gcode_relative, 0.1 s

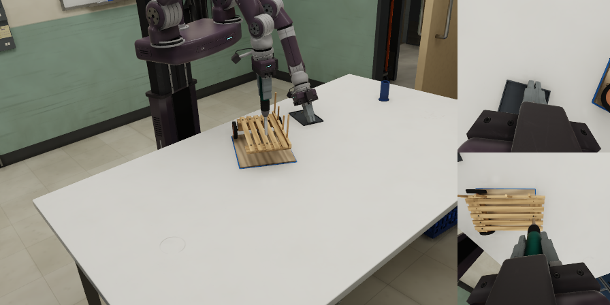R 485 -189 274, 1 2 -100, 81 -59 0, 31. L 459 197 21, 43 -24 -87, -49 -87 0, 2. Base. Camera 1249 -1344 794, -56 68 -47, 80 60 -8

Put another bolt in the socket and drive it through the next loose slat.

T1 G91 G1 X0.0 Y0.0 Z0.0 A0.0 B0.0 C0.0 S20.8
T2 G91 G1 X0.0 Y0.0 Z0.0 A0.0 B0.0 C0.0 S4.4
